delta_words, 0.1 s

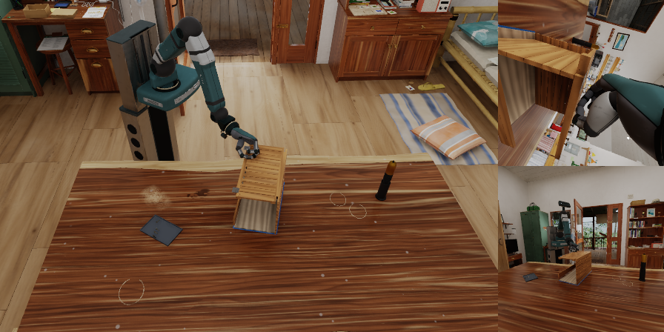R 10 1072 1168, 7 47 -88, 100 -8 4, 0, tips 18 40 106, 19 52 108, 6 43 72. Base. Camera 1282, 1 69 73, 100 -1 0

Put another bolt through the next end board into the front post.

R right 1 up 1 near 1 tipaway 0t500501500i500499500m500500500 B500500500
